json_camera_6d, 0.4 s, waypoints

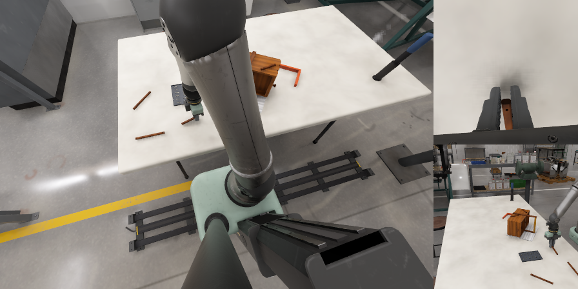R -102 -137 720, -5 43 90, 34 86 -39, 12. Base. Camera 628, 0 -40 -91
{"arm": {"position": [-0.102, -0.137, 0.720], "rotation": [0.937, -0.289, 0.194, 0.344, 0.856, -0.385], "gripper": 0.012}, "base": [0.000, 0.000, 0.000]}

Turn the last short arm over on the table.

{"arm": {"position": [-0.100, -0.132, 0.733], "rotation": [0.939, -0.314, 0.138, 0.343, 0.857, -0.384], "gripper": 0.028}, "base": [0.000, 0.000, 0.000]}
